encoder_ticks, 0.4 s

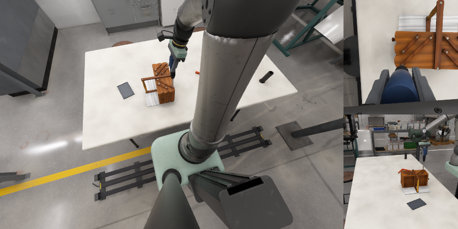R joints -8 9 -17 116 20 61 68, 446 1 340, -1 26 -96, 100 4 0, 34. Torso joints 565. Base. Camera -10 134 793, 39 -11 -91, -28 -96 0
1963,2148,1855,3364,2278,2738,2816,34,565,0,0,2048

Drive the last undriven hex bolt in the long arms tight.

1962,2148,1855,3362,2274,2740,2820,24,565,0,0,2048
